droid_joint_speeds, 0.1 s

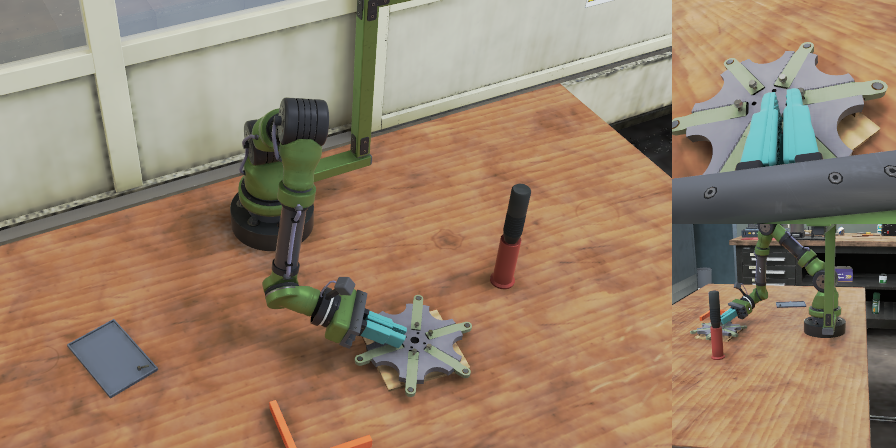R joints 8 44 -13 128 79 90 -15, 412 58 51, 56 76 -34, 81 -59 1, 8. Camera 1294 -541 1290, -65 35 -68, 45 89 3

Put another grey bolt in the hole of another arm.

[0.00, 0.00, 0.00, 0.00, 0.00, 0.00, 0.00, 0.76]
